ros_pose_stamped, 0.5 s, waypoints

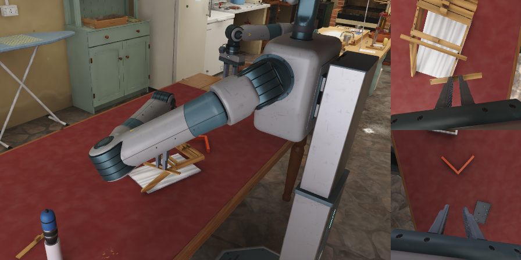R 473 -371 1019, 0 0 -100, 96 -28 0, 39. L 417 215 876, 0 0 -100, -98 -20 0, 17. Camera -262 1065 1594, 48 -75 -46, -82 -56 6
right_pose: {position: {x: 0.4734, y: -0.3712, z: 1.0186}, orientation: {x: -0.799, y: -0.601, z: 0.001, w: 0.001}}
right_gripper: {position: 0.0391}
left_pose: {position: {x: 0.4166, y: 0.2148, z: 0.8755}, orientation: {x: -0.774, y: 0.633, z: 0.000, w: 0.000}}
left_gripper: {position: 0.0169}

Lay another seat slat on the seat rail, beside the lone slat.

right_pose: {position: {x: 0.4732, y: -0.3713, z: 1.0187}, orientation: {x: -0.800, y: -0.600, z: 0.005, w: -0.002}}
left_pose: {position: {x: 0.4635, y: 0.1016, z: 0.8855}, orientation: {x: -0.622, y: 0.783, z: -0.004, w: 0.002}}
left_gripper: {position: 0.0109}
